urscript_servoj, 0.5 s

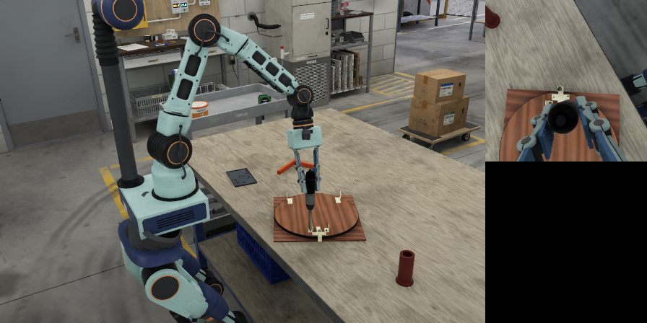R joints -11 20 -29 117 -13 45 95, 413 -187 952, -7 -31 -95, -98 21 1, 30. Torso joints 331. Base. Camera -314 -1274 1635, 38 83 -41, 90 -44 -6
servoj([-0.1868, 0.3470, -0.5023, 2.0357, -0.2219, 0.7939, 1.6521])
rq_move(199)
set_torso([0.331])
set_base([0.000, 0.000, 0.0000])

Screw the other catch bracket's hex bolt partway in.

servoj([-0.1858, 0.3489, -0.5018, 2.0373, -0.2210, 0.7893, 1.6521])
rq_move(226)
set_base([0.000, 0.000, -0.0001])
